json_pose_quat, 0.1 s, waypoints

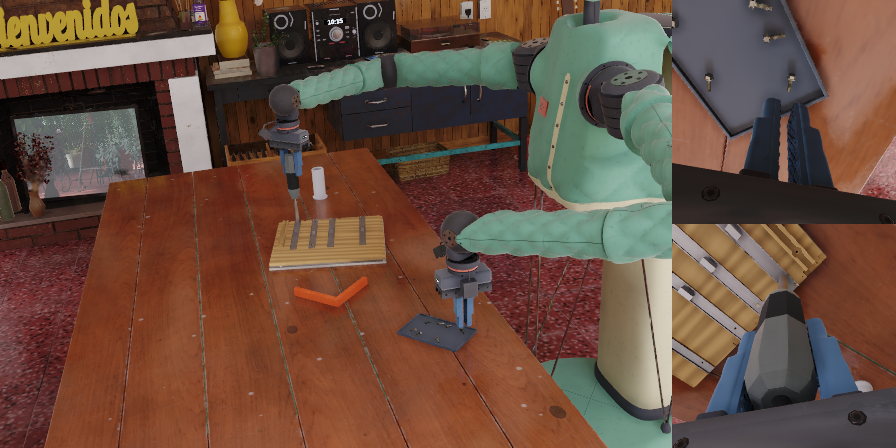R 782 -348 945, 0 0 -100, 71 -71 0, 34. L 525 376 803, 0 0 -100, -100 -3 0, 8. Camera 1000 1741 1659, -14 -91 -39, -98 19 -8
{"right": {"position": [0.782, -0.348, 0.945], "rotation": [0.001, -0.924, -0.383, 0.001], "gripper": 0.034}, "left": {"position": [0.525, 0.376, 0.803], "rotation": [0.001, -0.718, 0.696, 0.000], "gripper": 0.008}}

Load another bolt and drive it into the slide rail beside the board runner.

{"right": {"position": [0.782, -0.348, 0.941], "rotation": [-0.002, -0.924, -0.382, 0.002], "gripper": 0.000}, "left": {"position": [0.525, 0.373, 0.799], "rotation": [0.000, -0.720, 0.694, 0.000], "gripper": 0.011}}
